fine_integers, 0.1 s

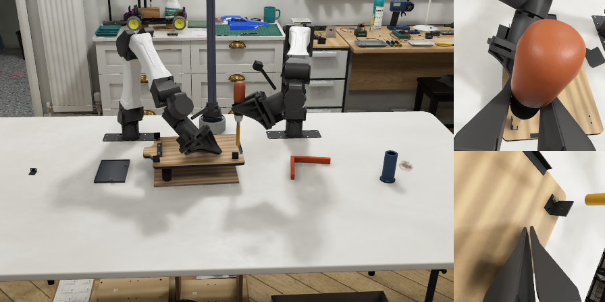R 387 9 100, 27 65 -71, 44 57 69, 4. L 397 60 248, -8 -88 -46, -99 12 -7, 29. Camera 1876 -40 835, -90 5 -44, 5 100 0
38665,911,10028,8183,27098,11623,360,39714,6041,24805,14179,-16748,9408,2926

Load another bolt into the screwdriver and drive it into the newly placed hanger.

38665,912,10207,8155,27061,11657,360,39723,6037,24779,14182,-16744,9401,1898
